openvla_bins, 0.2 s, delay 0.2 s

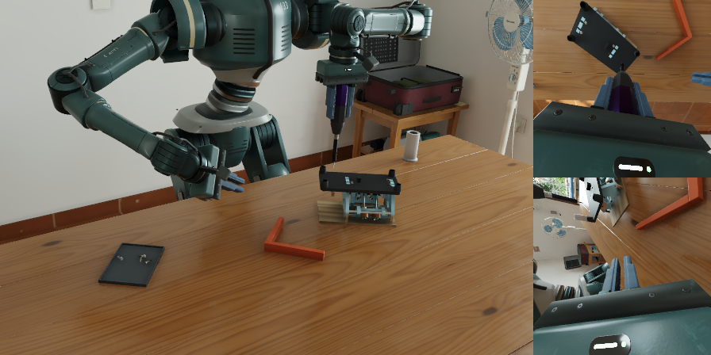R -65 17 1376, 62 28 73, -11 96 -27, 8. L 167 -152 1417, -4 91 40, -92 12 -38, 32. Base. Camera 688, 4 -91 -40

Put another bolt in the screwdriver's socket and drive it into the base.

115 137 118 146 144 180 21 137 134 133 128 118 124 0 128 128 128
